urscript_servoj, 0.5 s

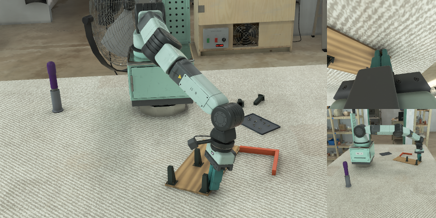R joints -1 87 49 50 -70 67 -60, 618 138 21, 5 -19 -98, 96 29 0, 7. Camera 1819 -7 840, -91 0 -42, 3 100 -4
servoj([-0.0209, 1.5162, 0.8537, 0.8783, -1.2244, 1.1771, -1.0469])
rq_move(237)

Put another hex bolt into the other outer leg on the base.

rq_move(226)
